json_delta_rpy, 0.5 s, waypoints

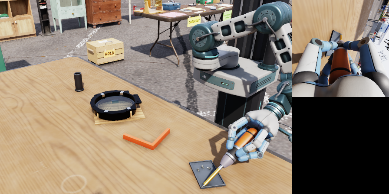R 493 353 844, 82 -16 -55, 32 -67 67, 28, tips 0 -24 157, 25 0 156, 0 23 157, -23 0 157. Base. Camera 1129 654 1354, -59 -67 -45, -75 66 0

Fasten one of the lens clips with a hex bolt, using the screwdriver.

{"arm": {"position": {"x": 3.2, "y": -0.2, "z": -1.0}, "rotation": {"roll": 0.0, "pitch": 0.0, "yaw": 0.1}, "grip": 0.08, "thumb": {"thumb_x": -1.0, "thumb_y": 22.0, "thumb_z": -12.0}, "index": {"index_x": -39.0, "index_y": 6.0, "index_z": -27.0}, "middle": {"middle_x": -6.0, "middle_y": -44.0, "middle_z": -33.0}, "ring": {"ring_x": 44.0, "ring_y": 6.0, "ring_z": -33.0}}, "base": {"forward": -0.1, "left": 0.0, "turn_left": 0.0}}
